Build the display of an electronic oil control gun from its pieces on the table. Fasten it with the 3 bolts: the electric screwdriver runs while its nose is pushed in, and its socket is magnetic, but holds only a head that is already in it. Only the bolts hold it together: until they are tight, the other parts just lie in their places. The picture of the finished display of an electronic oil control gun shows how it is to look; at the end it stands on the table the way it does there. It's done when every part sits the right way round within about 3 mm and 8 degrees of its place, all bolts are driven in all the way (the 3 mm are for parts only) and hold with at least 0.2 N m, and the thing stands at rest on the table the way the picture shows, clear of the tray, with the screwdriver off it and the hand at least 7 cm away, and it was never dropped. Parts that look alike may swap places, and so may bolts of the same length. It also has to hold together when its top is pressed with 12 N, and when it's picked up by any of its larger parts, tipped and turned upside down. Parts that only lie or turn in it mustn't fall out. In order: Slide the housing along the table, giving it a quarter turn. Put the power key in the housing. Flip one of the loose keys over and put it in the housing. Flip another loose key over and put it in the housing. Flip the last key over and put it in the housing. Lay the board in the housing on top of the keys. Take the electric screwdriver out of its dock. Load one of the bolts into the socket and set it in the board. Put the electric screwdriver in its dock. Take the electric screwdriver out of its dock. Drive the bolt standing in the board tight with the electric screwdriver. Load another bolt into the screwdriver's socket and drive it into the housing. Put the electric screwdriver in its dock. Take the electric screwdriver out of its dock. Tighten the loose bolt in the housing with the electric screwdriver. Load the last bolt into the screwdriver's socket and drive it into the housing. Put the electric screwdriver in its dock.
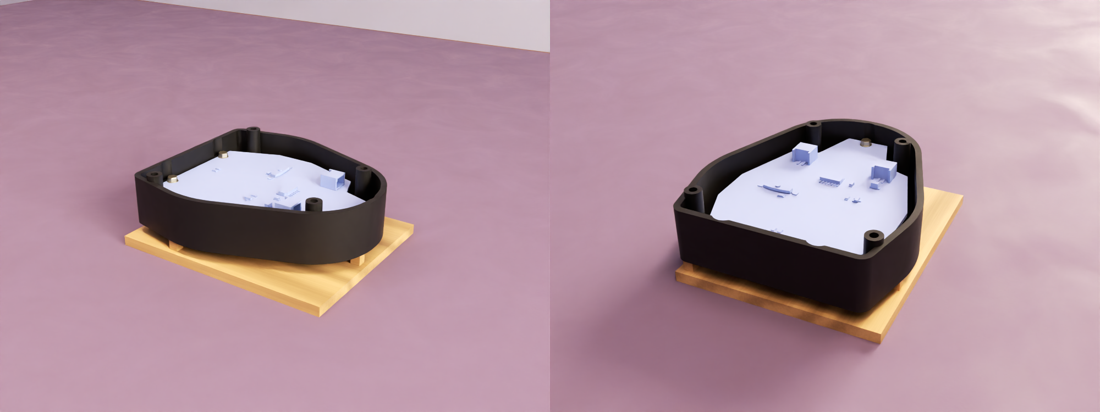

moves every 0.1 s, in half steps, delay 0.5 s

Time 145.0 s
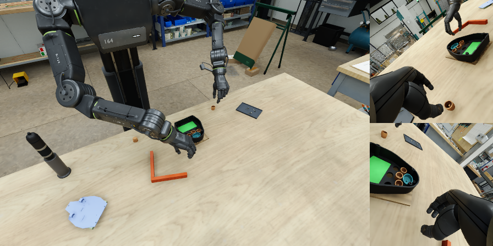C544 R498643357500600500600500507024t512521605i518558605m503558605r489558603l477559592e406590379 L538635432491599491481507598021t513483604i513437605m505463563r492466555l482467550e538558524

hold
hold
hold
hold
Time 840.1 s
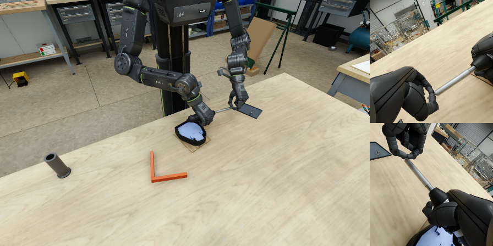C544 R522639392501599511578506438000t531555585i516529561m504528561r493524559l481527557e437592438 L552630407475596489453497588000t514467590i516457591m505462554r491464548l482466544e575596504

R500496502
R498498506504502502500
R495500508516502507500t498507496
R495500510525504512500
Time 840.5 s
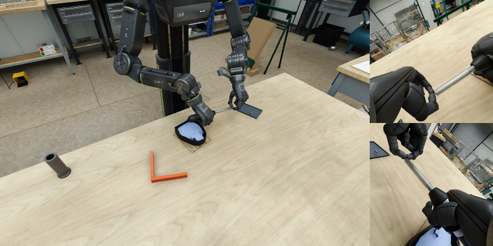C544 R522639391506600502578497438000t532555585i516529561m505528561r493524559l481527557e435593440 L552630407474596489453497588000t514467590i516457591m505462554r491464548l482466544e575596504

R495498510529504516500
R495496512531504518500
R495494510531502518500m500508481
R497494508523502514500
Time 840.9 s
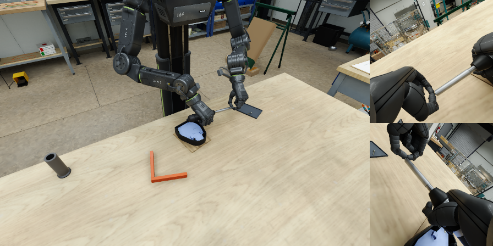C544 R522639391507600499578494438000t531555585i516529561m505528561r493524559l481527557e435593440 L552630407474596489453497588000t514467590i516457591m505462554r491464548l482466544e575596504

hold
R502494502496500500500i502510484
R502496498484500493500
R502498496479498489500t497507496
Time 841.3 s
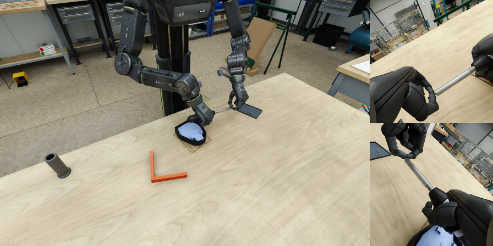C544 R521639393498599517577512437000t532555585i516529561m505528561r493524559l481527557e439592436 L552630407475596489453497588000t514467590i516457591m505462554r491464548l482466544e575596504

R502498496479498489500
R502498498
R502498500492500497500
Ri501510485
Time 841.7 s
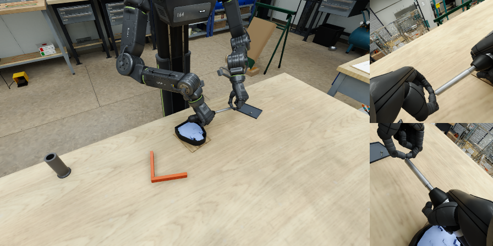C544 R521639394495597522576518438000t532555585i517529561m505528561r493524559l481527557e439591435 L552630407475596489453497588000t514467590i516457591m505462554r491464548l482466544e575596505

Rm499508482
R500498502
hold
Rt496507496
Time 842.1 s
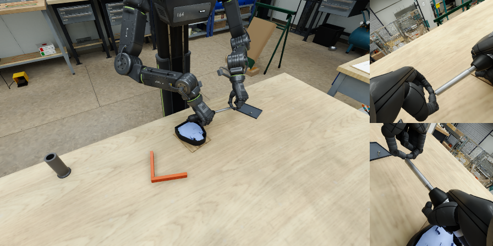C544 R522639392501599512578507437000t532555586i517529561m505528561r493524559l481527557e437592438 L552630407475596489453497588000t514467590i516457591m505462554r491464548l482466544e575596505

hold
R502498502
Ri501510484m500507481
hold
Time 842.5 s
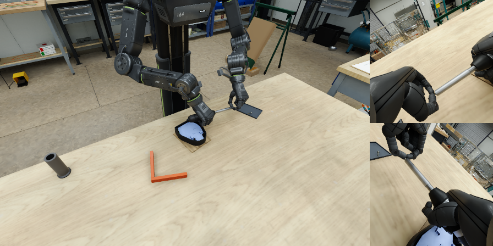C544 R522639392501599511578506437000t532555586i517529561m504528561r493524559l481527557e437592438 L552630407474596489453497588000t514467590i516457591m505462554r491464548l482466544e575596505

Rl500506481
Rl500506480
Rl500506481 Lt501495498i500502500
Rl500506480
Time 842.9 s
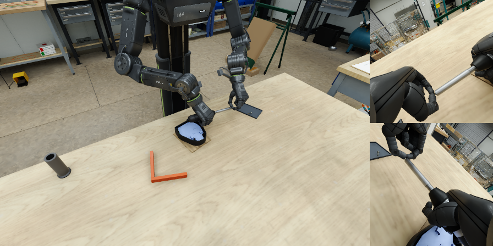C544 R522639392501599511578506437000t531555586i517529561m504528561r493524559l481527557e437592438 L552630407475596489453497588000t514467590i516457591m505462554r491464548l482466544e575596505

Rl501506481 Li500503499
R498496502l501506480 Lt501496498
R494496500m501508481l501506481 Li501504498
R488494497l501506480
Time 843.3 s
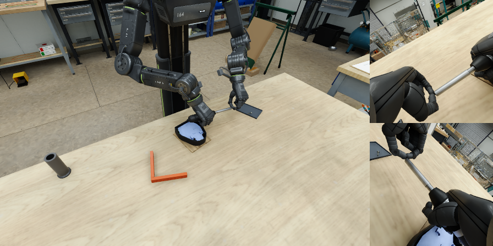C544 R522639392501599511578506437000t531555586i516529561m504528561r493524559l481527557e437592438 L552630407474596489453497588000t514467590i516458590m505462554r491464548l482466544e575596504

R482494493l501506481
R479494491i500510484l500506480
R477494488l501506481
R481494491500500498500t497507495l501506480
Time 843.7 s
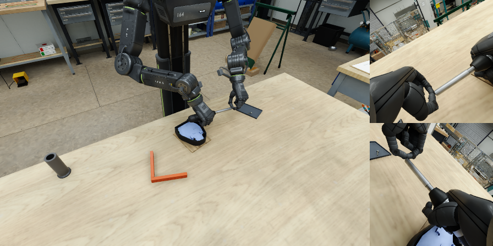C544 R522639392500599511578506437000t531555586i516529561m504528561r493524559l481527557e437592438 L552630407474596489453497588000t514466590i516458591m505462554r491464548l482466544e575596504

hold
hold
Rm500507482
hold
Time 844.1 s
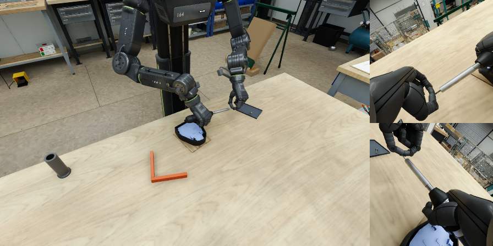C544 R518639390501599511578506437000t531555586i516529561m505528561r493524559l481527557e435591437 L552630407474596489453497588000t514466590i517458591m505462554r491464548l482466544e575596505

Ri501510484
hold
hold
hold
hold
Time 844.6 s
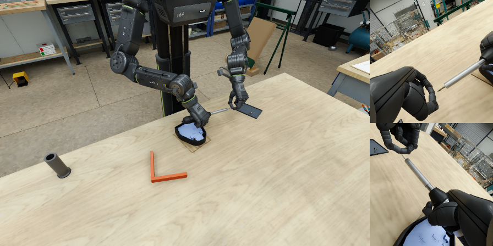C544 R517638390501599511578506437000t531555585i516529561m504528561r493524559l481527557e433591437 L552630407475596489453497588000t514466590i517458591m505462554r491464548l482466544e575596504

hold
hold
Rm499507481
hold
hold
hold
Rl500506480
hold
Rm500508481
Rl501506481
Rl501506480
Rl501506481
Ri502510484l501506480
Rm501507482
hold
Rt496507497
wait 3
Ri501510484
Rt497507495
Rm500507481
Rl500506480
hold
hold
Rl501506481
Rl501506480
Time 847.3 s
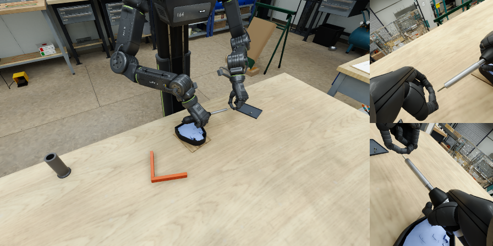C544 R517638390501599511578506437000t531555585i517529561m505528561r493524559l481527557e433591437 L552630407475596489453497588000t514466590i517458591m505462554r491464548l482466544e575596504

Rl501506481
Rm499508481l500506480
hold
hold
Ri500510484l501506481
Rl501506480
hold
Rt498507496m500507482
hold
hold
Ri501510484
hold
Rm501507481
Rt497507496
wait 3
Rt496507496
hold
hold
Rt498507496
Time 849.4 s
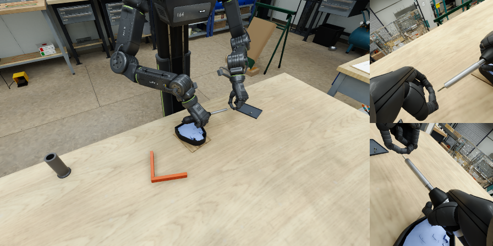C544 R517638390501599511578506437000t531555586i516529561m505528561r493524559l481527557e433591437 L552630407475596489453497588000t514466590i517458591m505462554r491464548l482466544e575596504

Rm500508482
R494492500 L502494504
R482482495t496507496 L508484507
R471470488496496502500 L508476507
R463460486488490505500 L504474504498500504500
R465456486479484509500t498507495 L488484495495502508500
R475458490471480512500 L465506482491504513500
R482464495469476514500 L442528470489504517500
R488468499467476514500t496507496 L428546461489504519500
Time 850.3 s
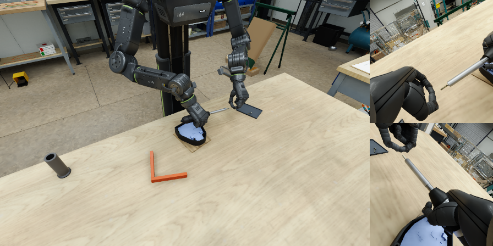C544 R514636388501599510578506438000t531555586i516529561m505528561r493524559l481527557e431589436 L553628407475596489453497588000t514466590i517458591m505462554r491464548l482466544e576596505

R490470501467474514500i502510484 L424550459487504519500
R492472503467474514500m499507481 L424548461487506519500
R492472501467474514500t498507496 L432542466487504519500e462500473
R492472503467474514500 L444534470489504515500
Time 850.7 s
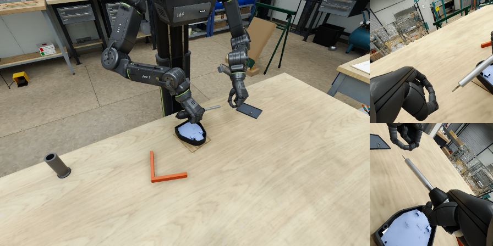C544 R509629386494600494584502446000t532555585i516529561m505528561r493524559l481527557e425585434 L547628404468594486455498589000t514466590i517458591m505462554r491464548l482466544e573596504

R492472501467474514500t497507496 L461524477491502511500
R492472501467474514500
R492474501467474512500
R490474503467476512500i501510484m500508481
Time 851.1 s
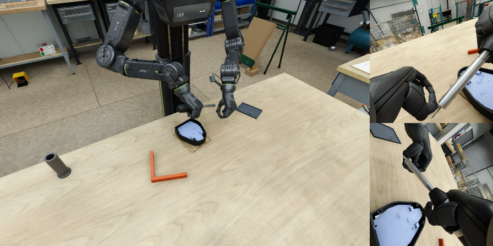C544 R507625385488595473592500460000t531555585i517529561m504528561r493524559l481527557e421583434 L534637396456588481458499591000t514466590i517458591m505462554r491464548l482466544e564597499

R490474503467474514500
R490474503465474514500
R490474499465474514500l500506481
R490474501467474514500l500506480
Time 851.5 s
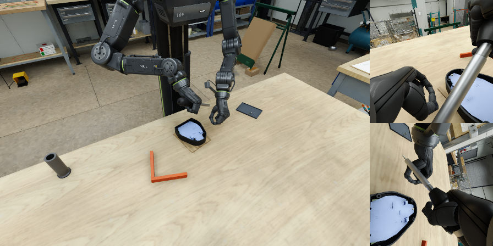C544 R505620383487586451597501476000t532555585i517529561m504528561r493524559l481527557e418580433 L529640393452585478459500591000t514466590i517458591m505462554r491464548l482466544e561597497

R490474501467476514500l500506481
R488474501467476514500l500506480
R490474501467474514500m501508482l501506481
R488476501467474514500i500510485l501506480
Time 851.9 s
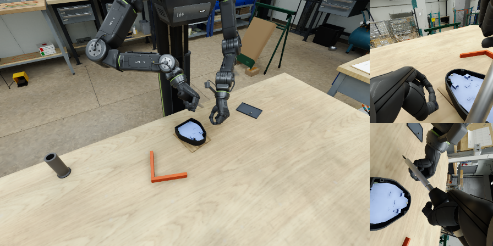C544 R503615383490573432599506491000t532555585i517529561m504528561r493524559l481527557e413576433 L529640393452585478459500591000t514466590i517458591m505462554r491464548l482466544e561597497

R488476499467474514500l501506481
R488476499467474514500l501506480
R488476499467474514500l501506481
R488476499467474514500l500506480
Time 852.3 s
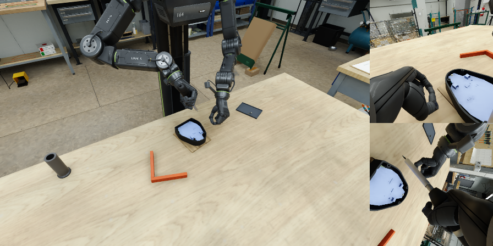C544 R501610382496556417599514504000t532555585i517529561m505528561r493524559l481527557e409572433 L529640393452585478459500591000t514466590i517458591m505462554r491464548l482466544e561597497

R488476499467474512500
R488480499467474512500
R488494499471478512500i501510484m500507481l501506481
R492518499479486509500l501506480
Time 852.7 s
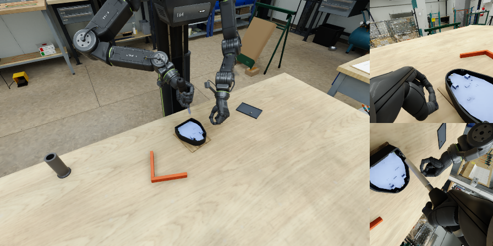C544 R499606381506538408596525516000t531555586i516529561m505528561r493524559l481527557e404567433 L529640393452585478459500591000t514466590i517458591m505462554r491464548l482466544e561597497

R494534502490492505500l501506481
R498536502l501506480
R500526504l501506481
Rl501506480
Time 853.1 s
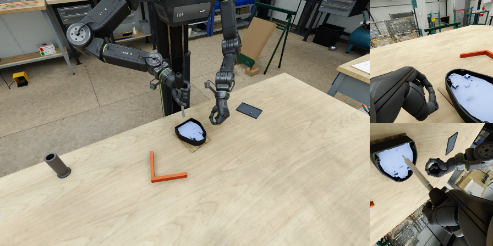C544 R498602380519519404590536525000t531555586i516529561m505528561r493524559l481527557e401563434 L529640393452585478459500591000t514466590i517458591m505462554r491464548l482466544e561597497

Rl501506481
Rl501506480
Rl501506481
Rl500506480
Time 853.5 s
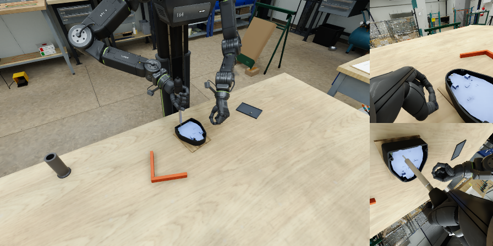C544 R497608380522515403588539526000t531555586i516529561m505528561r493524559l481527557e401566437 L529640393452585478459500591000t514466590i517458591m505462554r491464548l482466544e561597497

Rl501506481
Rl500506480
Rl501506481
Rl501506480
Rl501506481
Rl501506480
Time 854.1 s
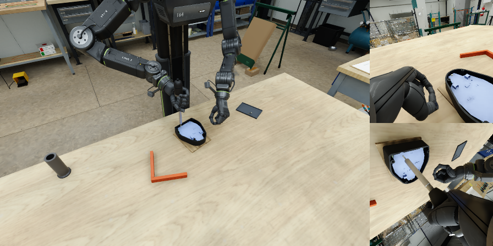C544 R497609380522515403588539526000t531555586i516529561m505528561r493524559l481527557e401566437 L529640393452585478459500591000t514466590i517458591m505462554r491464548l482466544e561597497

Rl501506481
Rm499507482l500506480
Rl501506481
Rl500506480
Rl501506481
Rl501506480
Rm500507481l501506481
Rl501506480
Rl501506481
Rl500506480
Rt497506496l501506481
Rm501508482l500506480
Ri502510484l501506481
Rl501506480
Rl501506481
Rl500506480
Ri501510484
hold
Rt497507497l501506481
Rm500507481l501506480
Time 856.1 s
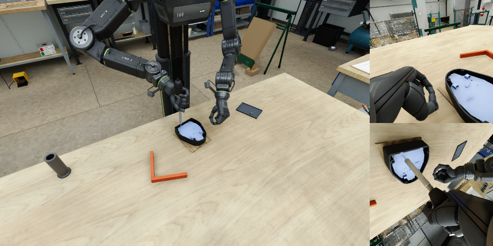C544 R497609380522515403588539526000t532555585i517529561m505528561r493524559l481527557e401566437 L529640393452585478459500591000t514466590i517458591m505462554r491464548l482466544e561597497

R500500504l501506481
R500504506l500506480
R497506508l501506481
R497506508t496508495l500506480
R500506506l501506481
R500506504l500506480
R502504504l501506481
R500504502l500506480
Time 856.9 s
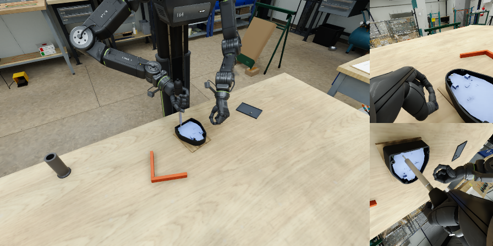C544 R497609380522515403588539526000t532554586i517529561m505528561r493524559l481527557e401567438 L529640393452585478459500591000t514466590i517458591m505462554r491464548l482466544e561597497

R500498502t497508495l501506481
Ri501510484m499508482l501506480
Rl501506481
Rl500506480
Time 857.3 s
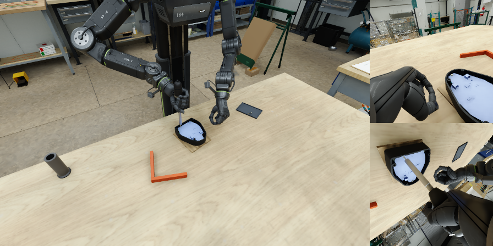C544 R497611381522515403588539526000t531554586i517529561m505528561r493524559l481527557e401568438 L529640393452585478459500591000t514466590i517458591m505462554r491464548l482466544e561597497

Rl501506481
Rl501506480
Rm500507482l501506481
Rl501506480
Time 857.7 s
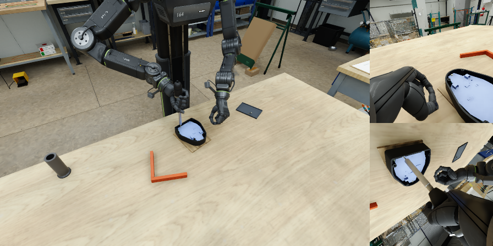C544 R497611380522515404588539526000t532555586i516529561m504528561r493524559l481527557e401568438 L529640393452585478459500591000t514466590i517458591m505462554r491464548l482466544e561597497

Rl501506481
Ri500510484l500506480
Rt497508494l501506481
Rm501507481l500506480
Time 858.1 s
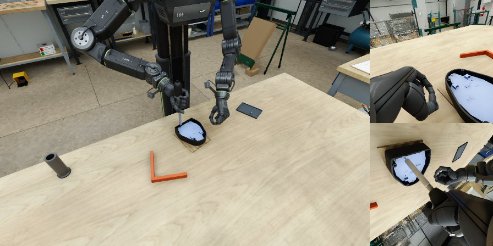C544 R497611380522515404588539526000t532555586i516529561m504528561r493524559l481527557e401568438 L529640393452585478459500591000t514466590i517458591m505462554r491464548l482466544e561597497

Rl501506481
Ri501510484l501506480
Rt497507496l501506481
Rl500506480
R500498504500500502500l501506481
R498498502l501506480
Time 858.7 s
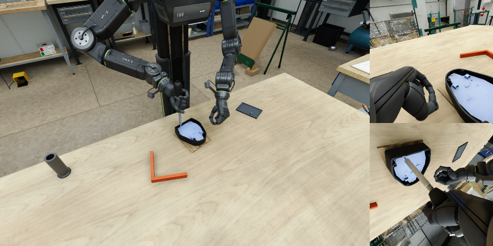C544 R497611380522515404588539526000t531555585i516529561m505528561r493524559l481527557e401568438 L529640393452585478459500591000t514466590i517458591m505462554r491464548l482466544e561597497

Rl501506481
R496498502l500506480
Rt497507496
R496498502m500508482
R498498502l501506481
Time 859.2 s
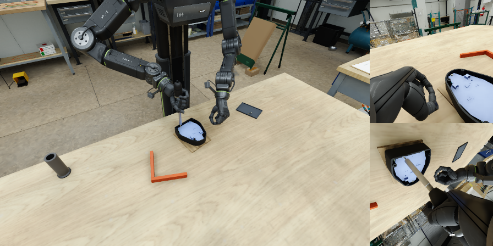C544 R496611381521515403588540526000t531555585i516529561m505528561r493524559l481527557e401567438 L529640393452585478459500591000t514466590i517458591m505462554r491464548l482466544e561597497

R498498502l501506480
R496500502l501506481
Rl501506480
Rl501506481
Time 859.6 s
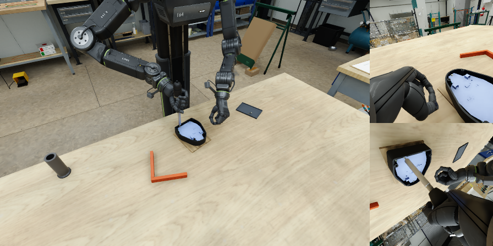C544 R496611380521515403588540526000t531555585i516529561m505528561r493524559l481527557e401567438 L529640393452585478459500591000t514466590i517458591m505462554r491464548l482466544e561597497

Rl500506480
R502498504
R504498504
R506498504l501506481
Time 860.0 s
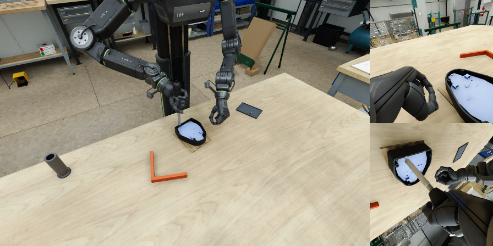C544 R495611380521515403588540526000t531555585i516529561m505528561r493524559l481527557e401567439 L529640393452585478459500591000t514466590i517458591m505462554r491464548l482466544e561597497

Rl501506480
R502500504l501506481
Rl501506480
hold
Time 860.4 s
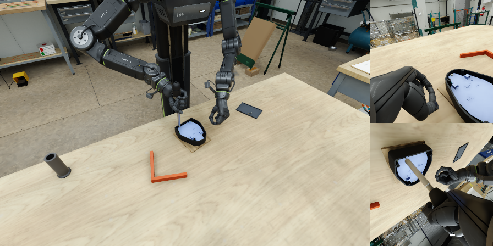C544 R495611380521515403588540526000t531555585i516529561m505528561r493524559l481527557e401567439 L529640393452585478459500591000t514466590i517458591m505462554r491464548l482466544e561597497

hold
hold
Rm499507481
hold
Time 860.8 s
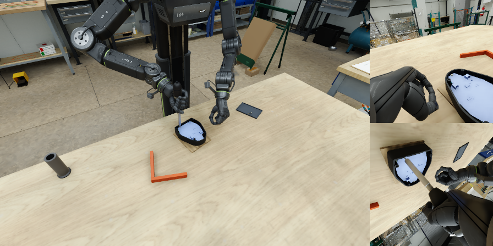C544 R496612380521515403588540526000t531555585i516529561m505528561r493524559l481527557e401568439 L529640393452585478459500591000t514466590i517458591m505462554r491464548l482466544e561597497

Rl500506480e501512514
hold
Rr498512479
Rl501506481
Ri502510484m500507481l501506480
Rl501506481
Rt497507496l501506480
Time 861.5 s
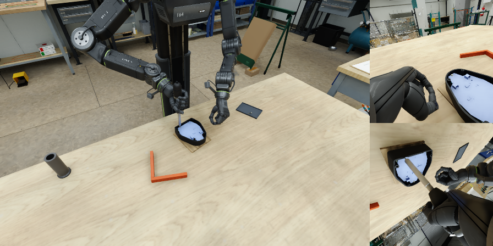C544 R496612380521515403588540526000t531555585i516529561m504528561r493524559l481527557e401569440 L529640393452585478459500591000t514466590i517458591m505462554r491464548l482466544e561597497

Ri501510484m501508481l501506481
Rl500506480
Rr499512479
hold
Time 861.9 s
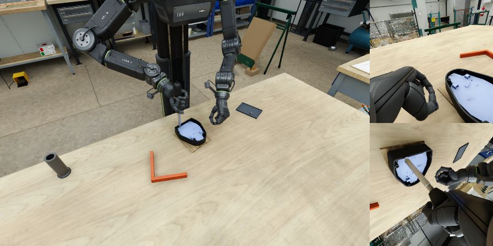C544 R496612380521515403588540526000t532555585i517529561m504528561r492523559l481527557e401570441 L529640393452585478459500591000t514466590i517458591m505462554r491464548l482466544e561597497

Rl501506481
Rl501506480
Rl501506481
Rl500506480
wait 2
Rm500508482l501506481
Rl501506480
Rl501506481
Rl500506480
Rl501506481
Rl500506480
Rl501506481
Rl500506480
Rm499507481l501506481
Rl501506480
Rl501506481
Rl500506480
Rl501506481
Ri500510484l501506480
Rm500508481l501506481
Rl500506480
Ri501510484l501506481
Rl501506480
Rm501508482l501506481
Rl500506480
Rr499512479l501506481
Rl500506480
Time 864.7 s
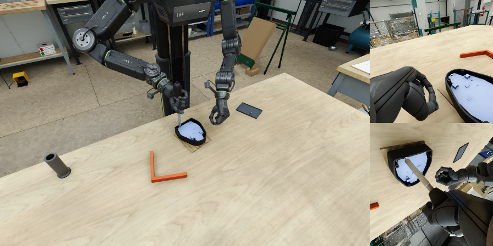C544 R496612380521515403588540526000t531555585i516529561m504528561r493524559l481527557e401570441 L529640393452585478459500591000t514466590i517458591m505462554r491464548l482466544e561597497

Rl501506481
Rl500506480
Rl501506481
Rl500506480
Rl501506481
Rm500507481l500506480
Rl501506481
Rl500506480
Rl501506481
Rl500506480
Rl501506481
Rl501506480
Rl501506481
Rl500506480
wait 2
Rl501506481
Rl501506480
Rl501506481
Rl500506480
Rl501506481
Rl500506480
Rm499508482l501506481
Rl500506480
Rl501506481
Rl501506480
hold
Rm500507481
hold
Ri502510484
hold
Rt496507496
R500500502i501510484m501508482 L498496502496506496500
R502500502 L494496500491514487500
R502502502 L492494499487520479500
R502502502l500506480 L490494497484524475500
Rr498512479l500506481 L488492497484528475500
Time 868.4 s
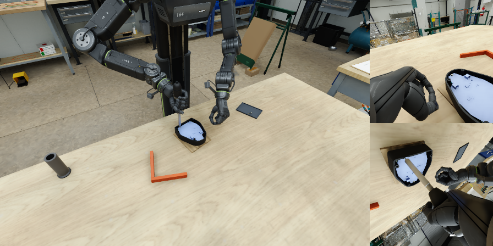C544 R496612380521515403588540526000t531555585i517529561m504528561r493524559l481527557e401570441 L529640393452585478459500591000t514466590i517458591m505462554r491464548l482466544e561597497

R500502502l500506480 L488492497482528475500
R500502502t497507496l501506481 L488492497482528475500
R500502504t498507496l500506480 L488492497482528473500
R500502504t497507496m500507481l501506481 L488492497484528473500
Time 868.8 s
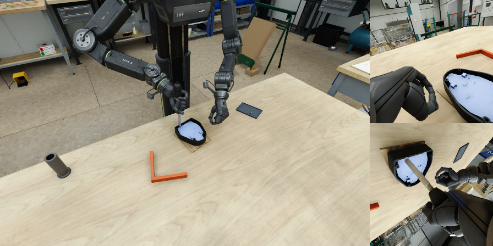C544 R496612380521515403588540526000t531555585i517529561m505528561r493524559l481527557e401570441 L527640393459588477469510595000t514466590i517458591m505462554r491464548l482466544e563596496

Rl500506480 L486494497484528473500
Rr499512479l501506481 L479498491483524477500
Rl500506480 L467504484487522481500
Rl501506481 L463510480491514487500
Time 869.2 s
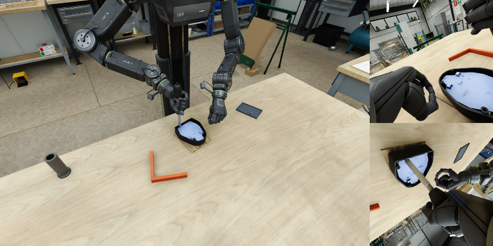C544 R496613380521515403588540526000t531555586i516529561m505528561r492523559l481527557e402570441 L525639391469591474489524596000t514466590i517458591m505462554r491464548l482466544e566595495

R500498502l500506480 L469516482
Rl501506481 L481518489498502498500
Rl500506480 L490516497
Rl501506481 L498512502
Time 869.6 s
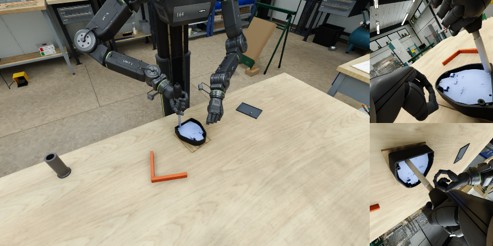C544 R496613380521515403588540526000t531555586i516529561m505528561r493524559l481527557e402571441 L522639389479593469508533594000t514466590i517458591m505462554r491464548l482466544e566593491

Rl500506480
Rl501506481
Rm500508482l500506480
Rl501506481
